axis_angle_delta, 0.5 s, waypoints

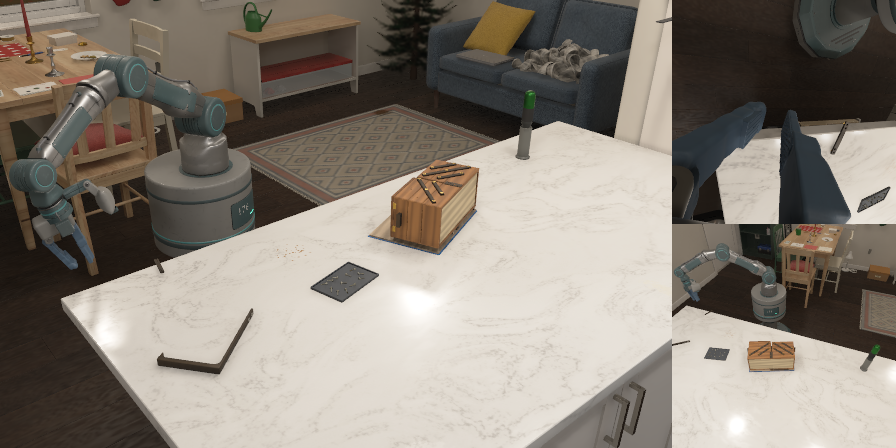R 80 -641 811, 18 24 -95, 62 72 30, 24. Base. Camera 1195 -1772 1674, -33 82 -47, 93 37 -1

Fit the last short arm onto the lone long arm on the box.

position: 9.3 10.2 -0.4; rotation: 0.76 -0.61 0.24 30.3
base: 0.0 0.0 0.0
